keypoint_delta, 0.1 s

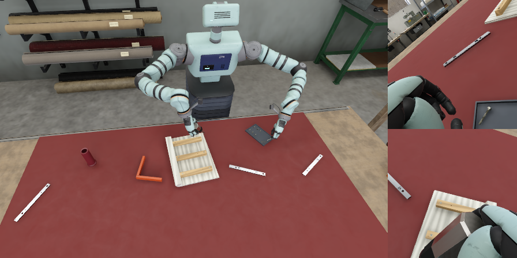R 23 773 690, 39 79 46, -4 52 -85, 24, tips 10 19 104, 17 58 105, 3 54 105. L 459 926 770, -21 98 2, 23 2 97, 2, tips 15 -28 90, 15 -50 91, 5 -37 62. Base. Camera 981, 1 75 66, 100 -1 0

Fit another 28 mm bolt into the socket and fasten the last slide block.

R498518483527489487524478515t503522493i500483494m501492497 L500500500501500503499500495t500500500i500500500m500500500 B500500500
